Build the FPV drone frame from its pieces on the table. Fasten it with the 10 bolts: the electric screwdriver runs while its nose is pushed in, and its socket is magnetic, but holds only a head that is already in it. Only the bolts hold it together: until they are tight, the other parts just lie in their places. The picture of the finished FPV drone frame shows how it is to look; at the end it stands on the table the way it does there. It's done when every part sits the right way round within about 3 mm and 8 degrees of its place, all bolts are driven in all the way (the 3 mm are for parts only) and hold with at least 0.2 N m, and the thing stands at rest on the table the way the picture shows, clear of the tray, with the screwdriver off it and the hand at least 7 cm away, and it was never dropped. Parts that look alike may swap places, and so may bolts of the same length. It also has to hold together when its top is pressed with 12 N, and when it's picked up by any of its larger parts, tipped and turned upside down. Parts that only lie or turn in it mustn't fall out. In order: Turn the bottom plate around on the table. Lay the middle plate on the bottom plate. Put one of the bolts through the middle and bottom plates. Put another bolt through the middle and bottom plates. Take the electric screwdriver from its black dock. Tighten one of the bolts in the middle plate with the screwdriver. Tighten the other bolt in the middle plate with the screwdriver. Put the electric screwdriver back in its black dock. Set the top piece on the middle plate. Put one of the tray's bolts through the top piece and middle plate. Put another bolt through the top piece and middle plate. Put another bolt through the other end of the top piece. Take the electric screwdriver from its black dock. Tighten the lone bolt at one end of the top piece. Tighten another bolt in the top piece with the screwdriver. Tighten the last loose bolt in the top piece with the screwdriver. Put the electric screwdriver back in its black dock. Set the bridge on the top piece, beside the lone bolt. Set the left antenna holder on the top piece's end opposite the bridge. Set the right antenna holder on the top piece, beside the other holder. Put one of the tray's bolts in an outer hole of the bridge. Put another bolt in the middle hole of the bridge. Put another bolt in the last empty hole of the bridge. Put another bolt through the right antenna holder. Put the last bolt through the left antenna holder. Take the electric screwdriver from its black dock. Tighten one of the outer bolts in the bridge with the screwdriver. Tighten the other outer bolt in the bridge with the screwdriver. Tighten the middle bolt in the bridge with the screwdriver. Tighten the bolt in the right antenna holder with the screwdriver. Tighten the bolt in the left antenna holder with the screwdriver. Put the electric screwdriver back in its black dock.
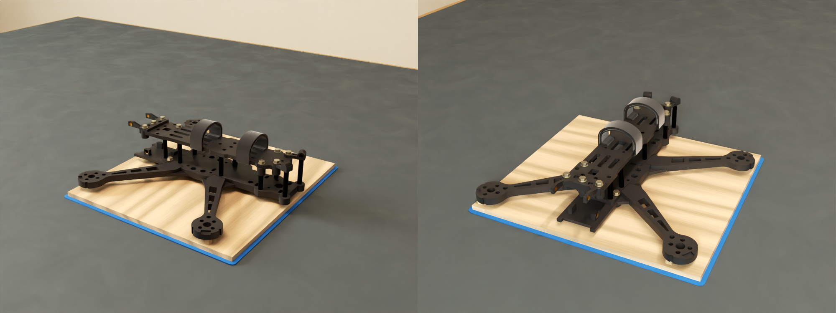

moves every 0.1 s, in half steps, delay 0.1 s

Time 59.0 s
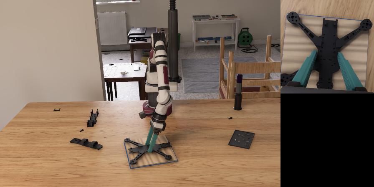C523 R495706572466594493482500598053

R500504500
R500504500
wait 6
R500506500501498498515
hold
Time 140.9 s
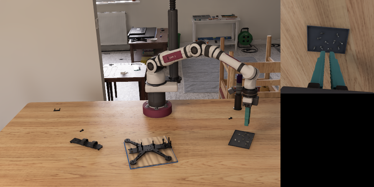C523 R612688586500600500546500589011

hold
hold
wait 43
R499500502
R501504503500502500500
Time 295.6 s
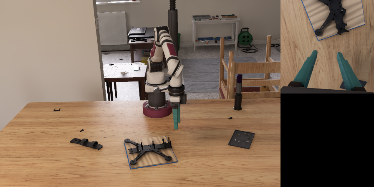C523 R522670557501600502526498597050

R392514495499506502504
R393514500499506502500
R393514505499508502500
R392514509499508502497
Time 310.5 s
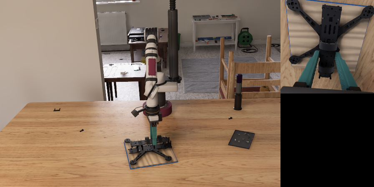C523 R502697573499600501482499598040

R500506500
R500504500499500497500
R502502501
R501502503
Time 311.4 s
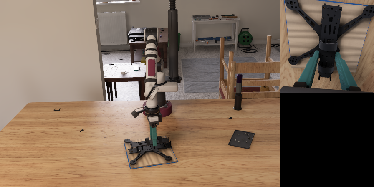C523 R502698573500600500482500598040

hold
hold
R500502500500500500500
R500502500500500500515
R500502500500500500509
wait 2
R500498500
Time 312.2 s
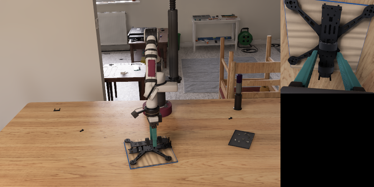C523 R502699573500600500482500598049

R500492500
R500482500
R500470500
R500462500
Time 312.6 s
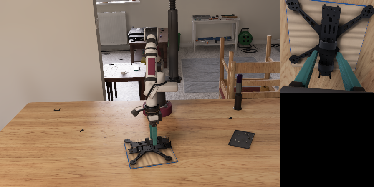C523 R502695573500600500482500598049

R500466500
R500476500
R500488500
hold
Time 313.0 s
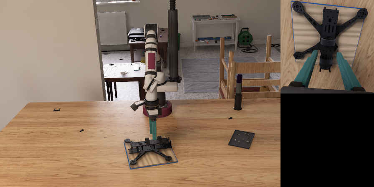C523 R502690573500600500482500598049

hold
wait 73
R506498499
R512494496500498500497
R529492493502496501507
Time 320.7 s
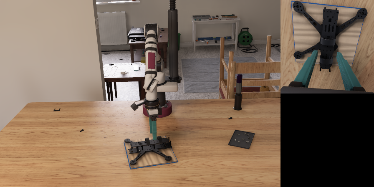C523 R503689573500600500482500598049

R547494491502492501490
R571498488503490499496
R589502486503488499492
R603506487503486499500
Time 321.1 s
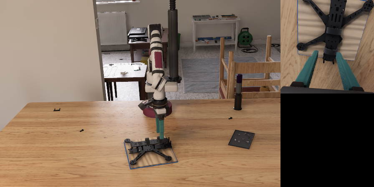C523 R512688571499600502477498597045

R608508491501484498493
R608510494501484498500
R608510498501486498496
R608510501501486498500
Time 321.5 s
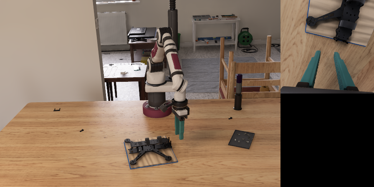C523 R534690569498600503466496594034

R608510505499486497496
R607508510499486497500
R608508515499488497496
R609508521499488497500
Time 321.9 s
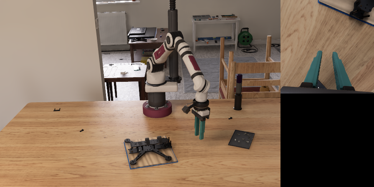C523 R556692570497600504457495590026

R609508525499488497497
R606508528498488496500
R607508531498488496496
R605508535498488496500
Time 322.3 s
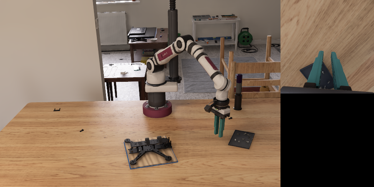C523 R582693576497600503448496585015

R602508538498490496497
R594512539498490496500
R583516534498492496500
R565522529498494496500
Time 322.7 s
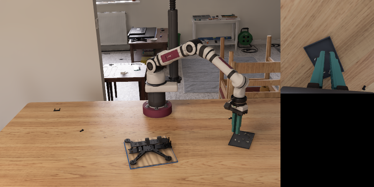C523 R602696583498600501442498581012

R546528521499494494500
R525526512
R509520504
R502512501
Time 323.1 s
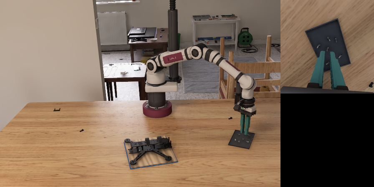C523 R611701587500600500439499579012

hold
hold
R500500500
hold
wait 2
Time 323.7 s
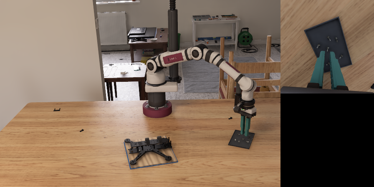C523 R611702587500600500439500579012

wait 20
R497502498
R493508496499500502500
R488512492
R485516490
R487518491
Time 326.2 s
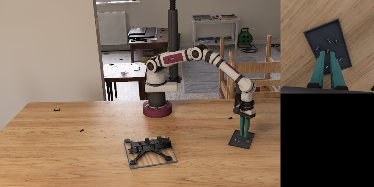C523 R609704586500600500439500579012

R493516496
R498514499
R500514500
R500510500
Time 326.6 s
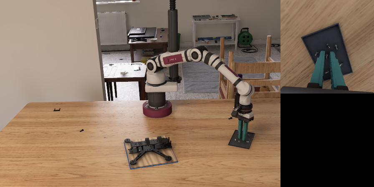C523 R607707585499600500439500579012

R501506498500500500488
hold
R500504500
hold
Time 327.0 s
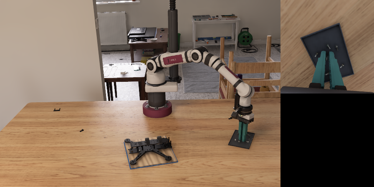C523 R608708585500600500439500579006

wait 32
R499502502
R499496502
R497486501
R491474496498502503500
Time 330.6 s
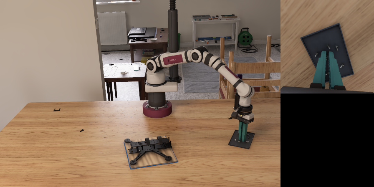C523 R607707585499600500439500579006

R480466491497504508500
R460466485497508515500
R442466478494510520500
R423474472491512528500
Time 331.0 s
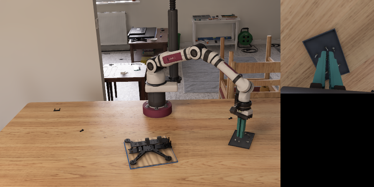C523 R601701583493600498442498582006

R410482468489516534500
R402488470487518537500
R400488473486516539500
R400488476485516540500
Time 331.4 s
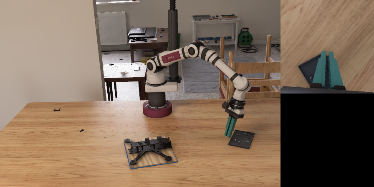C523 R583697577470595492453493588006

R401488479484518542500
R401488482484516542500
R399488485484516542500
R397488488483514544500
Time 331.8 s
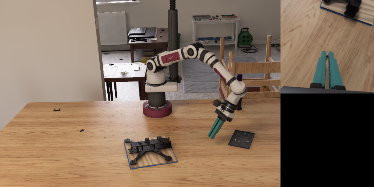C523 R565694573447584488464491593006

R400488490481514545500
R401486493481512545500
R397486495480510547500
R397486495480508547500
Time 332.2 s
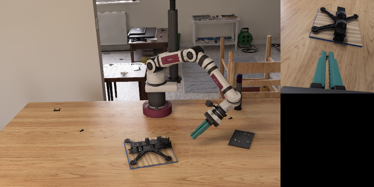C523 R541691571420559485478495597006

R399488499481506545500
R411494503485504540500
R426500503488502535500
R445506504491500528500
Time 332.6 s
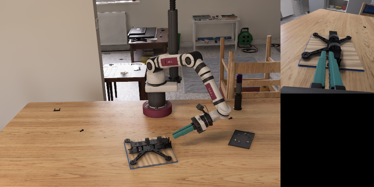C523 R523690571407533483482500598006

R462510503493500517500
R479512503496500509500
R493510503
R500506500
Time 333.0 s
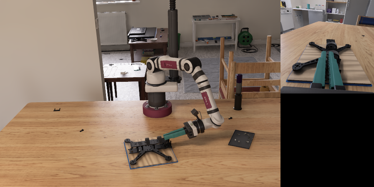C523 R514691571403519482482502598006

hold
hold
hold
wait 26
R500502500499500497500
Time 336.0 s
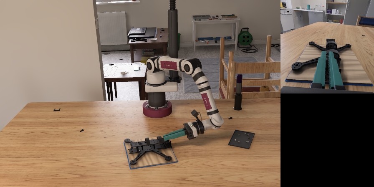C523 R514692571403518482482502598006

R501506498
R501506498499500497500
R500504500
R500504500
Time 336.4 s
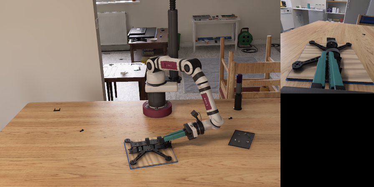C523 R514693571404520482482503598006

R500504500
hold
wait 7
R500502500
R500504500
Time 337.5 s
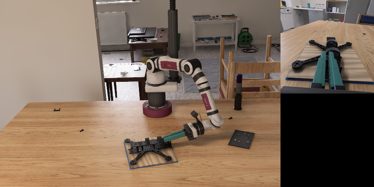C523 R514694571404520482482503598006

R500504500
R500504500500500500514
R500502500500500500504
hold
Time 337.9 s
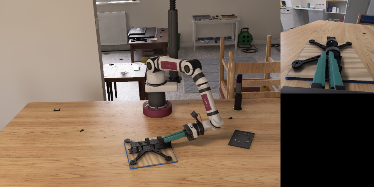C523 R514694571404520482482503598006

R500494500
R500488500
R504480501
R506476502
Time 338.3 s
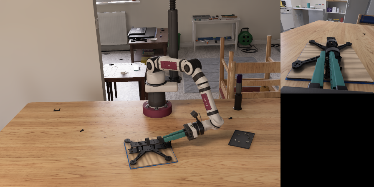C523 R514693571404520482482503598010

R506478502
R504484501
hold
hold
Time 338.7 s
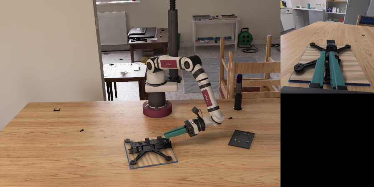C523 R515689571404520482482503598010

R500500500
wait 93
R503498499501500498500
R508494498501500496500
R526492498500502490500
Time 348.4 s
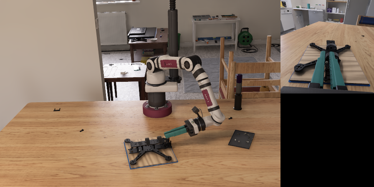C523 R516689571404521482482503598010

R545494494498504482500
R566498492500504471500
R588504492502504461500
R600506491504502455500
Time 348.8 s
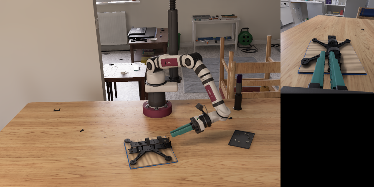C523 R527688570408536484485506599010

R607510492504500452500
R608512498505500453500
R610512502508498452500
R609512503508496452500
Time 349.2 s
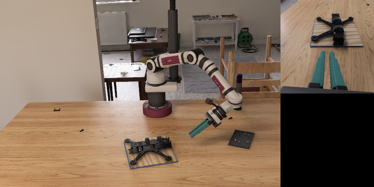C523 R549690569425565487488507599010

R609510506510494453500
R610510509510492456500
R610510512510492456500
R608510515510492456500
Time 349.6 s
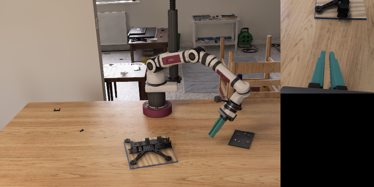C523 R572692571449586489486504599010

R609510518511492459500
R608512522512490460500
R606512526512490460504
R599516528511490462500
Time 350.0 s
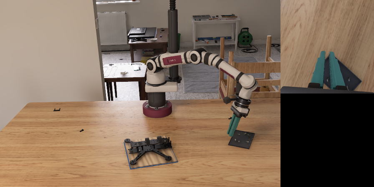C523 R595694575476597494480501598010

R589520526508492467500
R569524520508494474497
R548528515505496482500
R528526509503496488500
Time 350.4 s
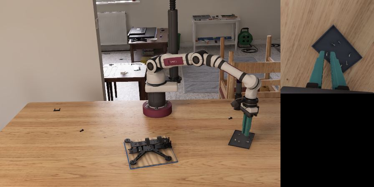C523 R610697579495600499476500597014

R512522503
R503514499
hold
hold
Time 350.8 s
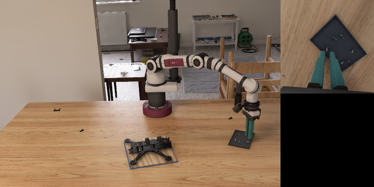C523 R614702581500600500474500597011

hold
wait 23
R496504499
R491510496499502502500
R485516494
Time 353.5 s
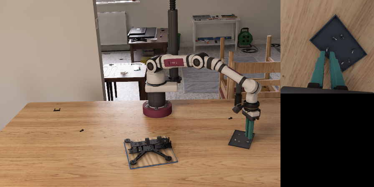C523 R613702581500600500474500597011

R482518495500504500500
R486516495
R494514498
R498512499
